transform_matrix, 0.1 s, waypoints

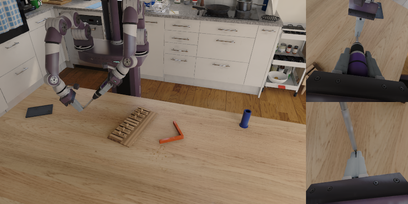R 466 -44 77, -16 45 -88, 94 34 0, 2. L 419 85 192, 24 -66 -71, -94 -34 0, 35. Base. Camera 1396 602 876, -79 -19 -58, -23 97 0
right matrix: -0.300 0.940 -0.162 0.466 0.823 0.341 0.453 -0.044 0.481 0.003 -0.876 0.077; gripper: 0.002
left matrix: 0.243 -0.939 0.244 0.419 -0.664 -0.345 -0.664 0.085 0.707 -0.001 -0.707 0.192; gripper: 0.035
base: 0.000 0.000 0.000

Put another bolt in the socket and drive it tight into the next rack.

right matrix: -0.293 0.943 -0.158 0.465 0.826 0.333 0.455 -0.042 0.481 0.003 -0.877 0.079; gripper: 0.000
left matrix: 0.243 -0.939 0.245 0.418 -0.662 -0.345 -0.666 0.086 0.709 -0.001 -0.705 0.193; gripper: 0.026
